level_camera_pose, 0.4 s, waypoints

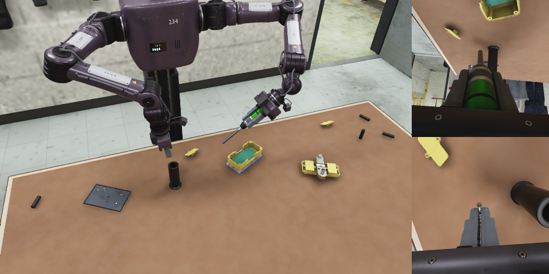R -152 881 932, 13 99 5, 22 2 -98, 2. L 153 779 997, -74 64 -22, 29 1 -96, 30. Base. Camera 1736, -1 65 76, 100 1 0
R462720483513599505522502402002 L538695499426564478529501404030 B500500500

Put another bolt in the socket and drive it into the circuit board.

R486720485521597507528501404000 L534698498416548475529501404000
